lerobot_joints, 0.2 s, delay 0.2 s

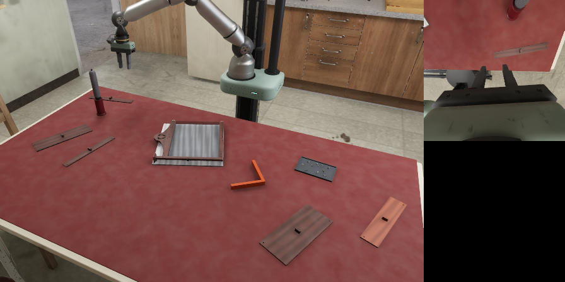R joints 55 39 7 72 1 67 -56, 449 -480 969, 10 2 -99, 10 -99 -1, 36. Torso joints 455. Base. Camera 1683 554 1616, -74 -33 -58, -41 91 0
{"j1.pos": 55.3, "j2.pos": 38.6, "j3.pos": 6.5, "j4.pos": 71.6, "j5.pos": 0.9, "j6.pos": 66.6, "j7.pos": -56.5, "grip.pos": 33, "t1.pos": 455.0, "forward.pos": 0.0, "left.pos": 0.0, "turn_left.pos": 0.0}

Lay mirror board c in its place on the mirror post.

{"j1.pos": 58.8, "j2.pos": 50.5, "j3.pos": 7.7, "j4.pos": 61.5, "j5.pos": 1.9, "j6.pos": 63.9, "j7.pos": -63.6, "grip.pos": 26, "t1.pos": 455.0, "forward.pos": 0.0, "left.pos": 0.0, "turn_left.pos": 0.0}
